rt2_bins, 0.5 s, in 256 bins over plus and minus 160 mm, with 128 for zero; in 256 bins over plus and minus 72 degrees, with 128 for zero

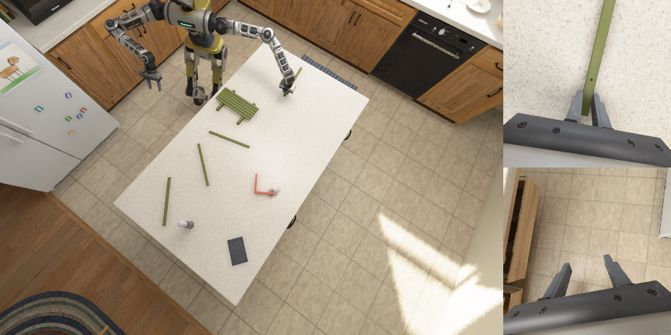R 462 -170 93, 41 0 -91, 0 -100 0, 60. L 164 732 24, -24 5 -97, 23 97 0, 17. Base. Camera 1233 705 1364, -30 -5 -95, -27 96 4

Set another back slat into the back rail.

0 128 128 128 128 128 128 116 147 88 170 128 129 106 255 128 128 128
